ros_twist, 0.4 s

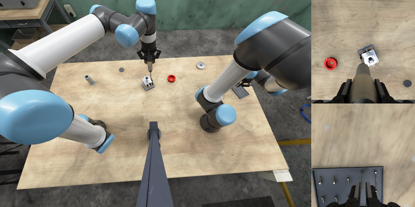R 343 -698 58, 0 1 -100, 94 34 0, 9. L 404 0 305, 0 0 -100, 0 100 0, 38. Camera -103 -4 839, 38 -2 -92, -6 -100 0

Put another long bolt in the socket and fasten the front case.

right_twist: {linear: {x: 0.000, y: 0.000, z: 0.000}, angular: {x: 0.00, y: 0.00, z: 0.00}}
right_gripper: {position: 0.009}
left_twist: {linear: {x: 0.000, y: 0.002, z: -0.020}, angular: {x: 0.00, y: 0.00, z: 0.00}}
left_gripper: {position: 0.028}
